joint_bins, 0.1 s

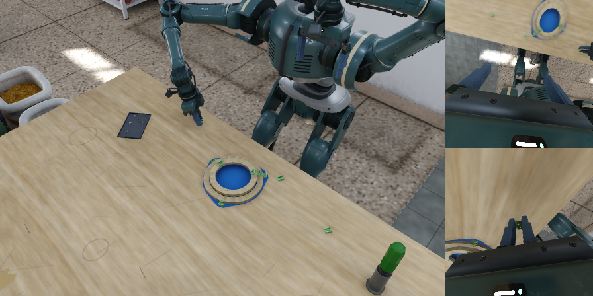R joints 92 61 -113 117 -86 66 106, 355 -225 806, -14 19 -97, -80 -60 0, 14. L joints -8 137 52 108 -32 101 -129, 284 207 1216, 0 0 -100, 0 -100 0, 110. Torso joints 339. Base. Camera 1043 619 1759, -48 -51 -72, -70 71 -3

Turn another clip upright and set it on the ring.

130 110 122 137 97 145 165 1 128 128 128 128 128 128 128 255 128 128 128 128
